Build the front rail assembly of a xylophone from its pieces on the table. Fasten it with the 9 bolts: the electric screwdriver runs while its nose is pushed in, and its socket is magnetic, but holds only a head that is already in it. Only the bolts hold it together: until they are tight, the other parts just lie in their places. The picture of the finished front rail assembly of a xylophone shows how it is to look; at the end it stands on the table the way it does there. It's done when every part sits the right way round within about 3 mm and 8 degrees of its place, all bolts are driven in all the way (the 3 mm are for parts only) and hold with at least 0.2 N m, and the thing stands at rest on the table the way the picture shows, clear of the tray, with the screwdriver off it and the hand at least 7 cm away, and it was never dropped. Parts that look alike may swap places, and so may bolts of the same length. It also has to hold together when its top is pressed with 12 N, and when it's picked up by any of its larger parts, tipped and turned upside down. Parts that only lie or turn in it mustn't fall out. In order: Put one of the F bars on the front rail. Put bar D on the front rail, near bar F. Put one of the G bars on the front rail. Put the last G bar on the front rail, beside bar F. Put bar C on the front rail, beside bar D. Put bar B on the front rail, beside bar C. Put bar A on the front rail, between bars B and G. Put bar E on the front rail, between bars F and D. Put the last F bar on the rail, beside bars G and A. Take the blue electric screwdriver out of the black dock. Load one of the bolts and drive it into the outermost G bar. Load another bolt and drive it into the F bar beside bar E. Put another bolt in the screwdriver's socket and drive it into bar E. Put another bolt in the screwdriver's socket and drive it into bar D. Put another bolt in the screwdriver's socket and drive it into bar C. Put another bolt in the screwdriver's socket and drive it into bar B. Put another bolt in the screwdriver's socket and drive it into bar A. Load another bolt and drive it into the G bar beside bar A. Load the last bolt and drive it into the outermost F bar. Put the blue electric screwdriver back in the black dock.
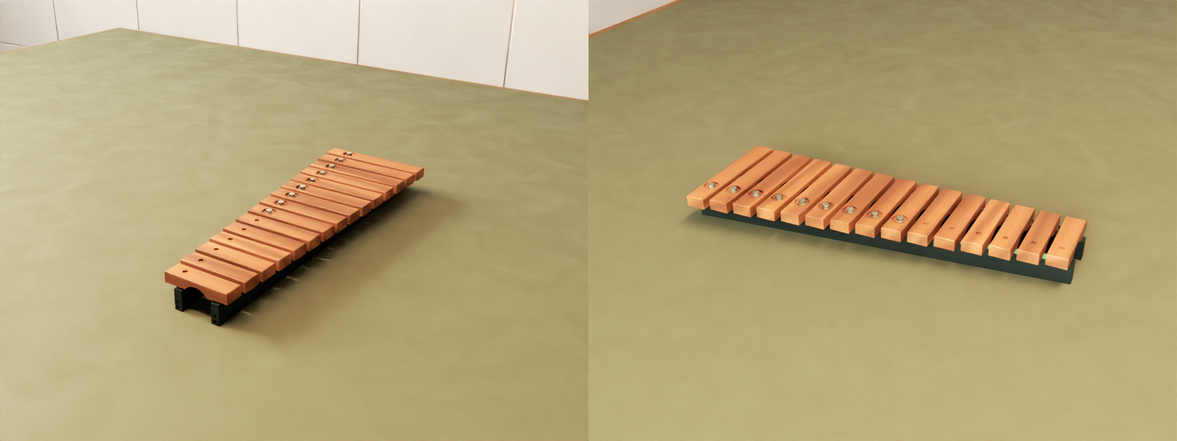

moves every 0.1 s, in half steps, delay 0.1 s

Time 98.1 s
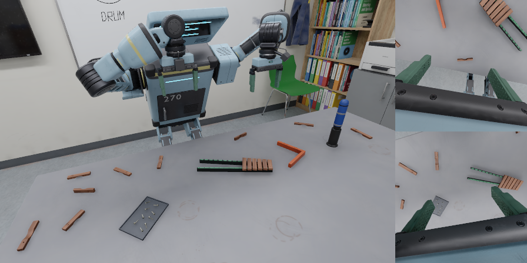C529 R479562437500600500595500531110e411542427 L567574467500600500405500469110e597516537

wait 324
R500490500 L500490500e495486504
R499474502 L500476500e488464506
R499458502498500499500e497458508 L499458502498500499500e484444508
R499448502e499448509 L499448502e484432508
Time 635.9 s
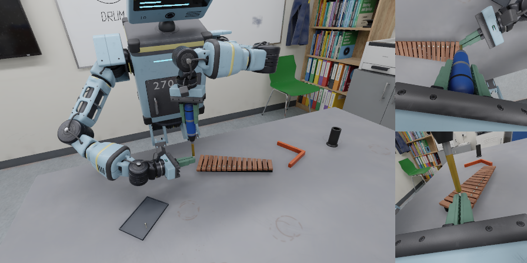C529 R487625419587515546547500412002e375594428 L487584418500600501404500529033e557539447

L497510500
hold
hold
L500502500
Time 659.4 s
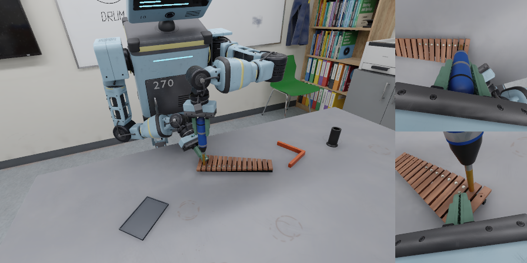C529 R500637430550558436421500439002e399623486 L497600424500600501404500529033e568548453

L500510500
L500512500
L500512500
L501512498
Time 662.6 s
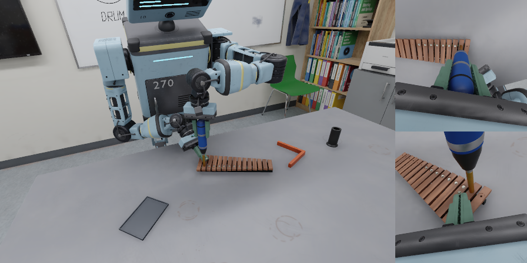C529 R500637430550558436421500439002e400623485 L497602424500600501404500529033e568549453

hold
hold
hold
hold
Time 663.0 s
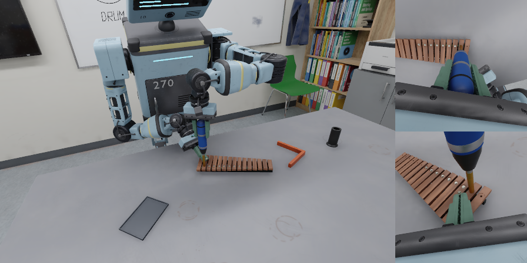C529 R500637430550558436421500439002e400623485 L497603424501600500404500529033e568549453

hold
hold
L500512500
hold
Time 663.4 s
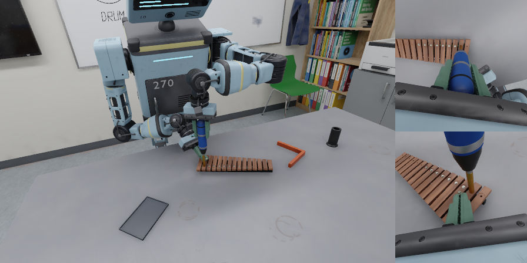C529 R500637430550558436421500439002e400623485 L497603424501600500404500529033e568550453

hold
hold
hold
hold
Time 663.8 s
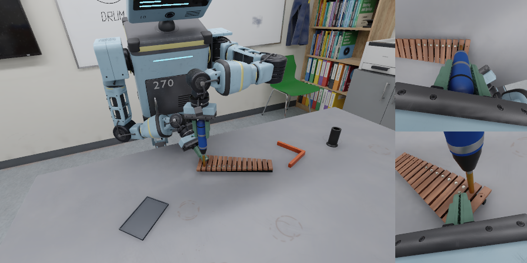C529 R500637430550558436421500439002e400623485 L497603424501600500404500529034e568550453

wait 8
L500510500
L500508500
L501506498
L501500498
L500494500
L500488500e503486500
L502484501
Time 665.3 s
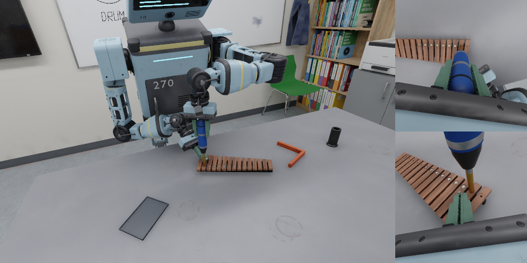C529 R500637430550558436421500438002e400623486 L497602424500600500404500529034e568548453

Re496500485 L500482500
Re492498467
Re489496460
Re492496470 L501488498
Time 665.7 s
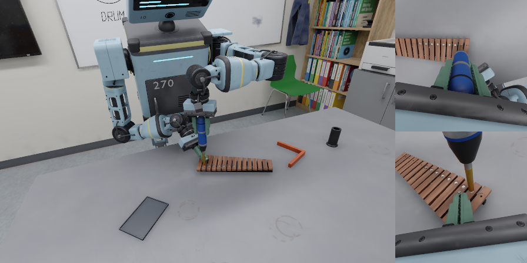C529 R500637430550558436421500439002e398623480 L497599424500600500404500529034e568547453

L501468498
R499504502 L500450500
R498498503 L499442502
R491486506497500498500 L494442505
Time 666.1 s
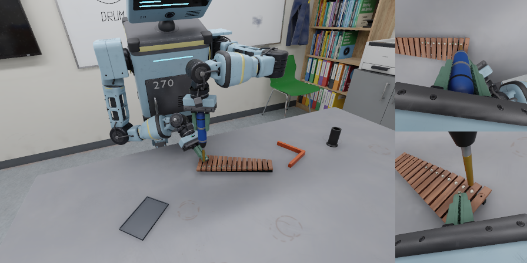C529 R500637430550559436421500438002e398623479 L497592424500600500404500529034e568542453

R480474510490500493500 L485446511
R465468514479500485500 L473454517
R453462518469500475500 L464464523
R447462519462500470500 L460474525
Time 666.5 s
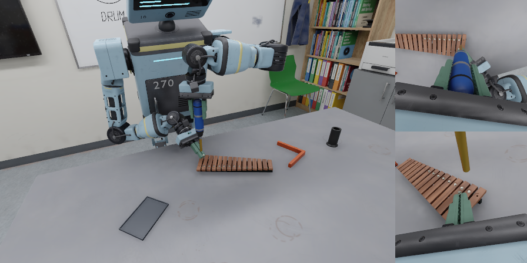C529 R494631433554547430421500439002e387621483 L493581426500600500404500529034e564537451

R448464514461500469500 L462478525
R463474507469500475500e446482540 L472484519
R484486498479500485500 L481490513
R499496492489500492500 L490494507
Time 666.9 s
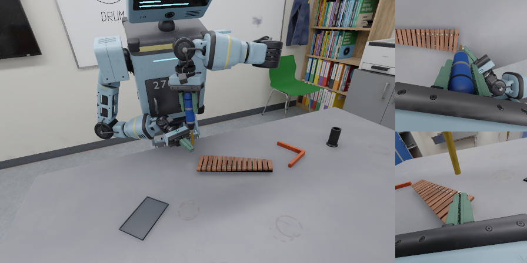C529 R485624435560518422421501439002e375618490 L485577431500600500404500529034e559535448

R504500488
hold
hold
hold
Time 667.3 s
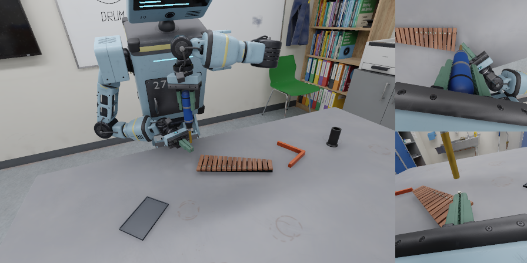C529 R485624433561514422421500439002e375618489 L485577432500600500404500529034e559535448

hold
R501500498
hold
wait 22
L499502502
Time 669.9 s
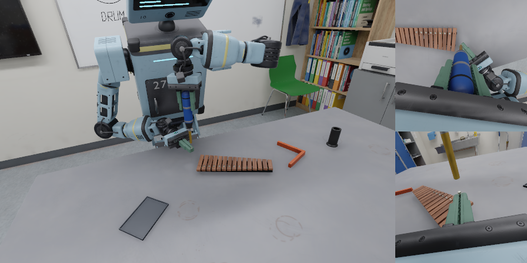C529 R485624433561514422421500439002e376618489 L485577431500600500404500529034e559535448

L499510504
L499518504
L501522506
L502518504e504504501
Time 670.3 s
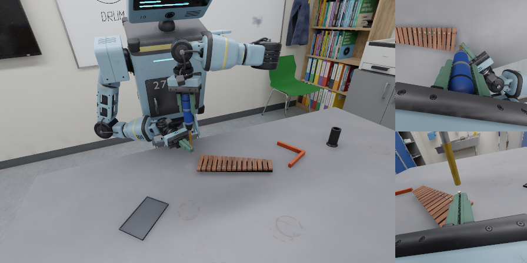C529 R485624433561514422421500439002e376618489 L485581432500600500404500529034e559537448

L502512501
L500504500
L500500500
L500500500
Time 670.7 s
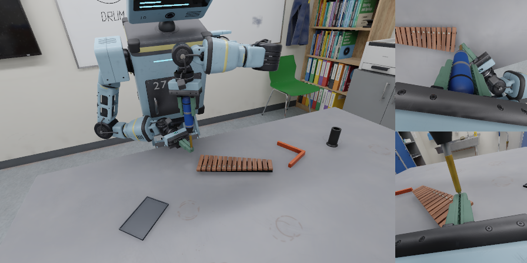C529 R485624433561514422421500439002e376618489 L485583432500600500404500529034e560537448

L500500500
L500500500
L501500498
hold
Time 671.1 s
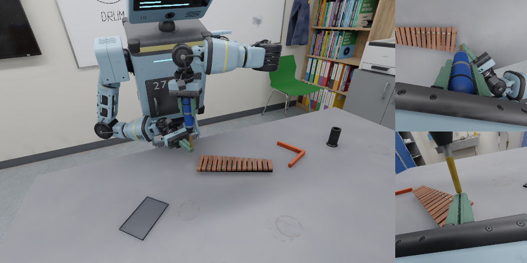C529 R485624433561514422421500439002e376618489 L485583432500600501404500529034e560538448

L502500501
L499500504
L498498503
L496498502
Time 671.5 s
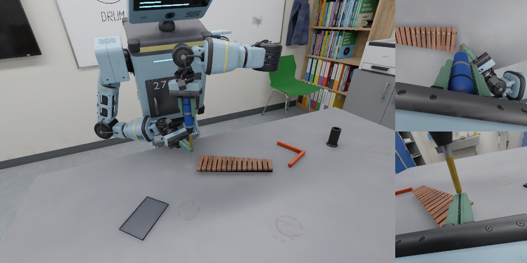C529 R485624433561514422421500439002e376618489 L485583433500600500404500529034e560538448

L496500499
L498500496
L501498496
R502498501
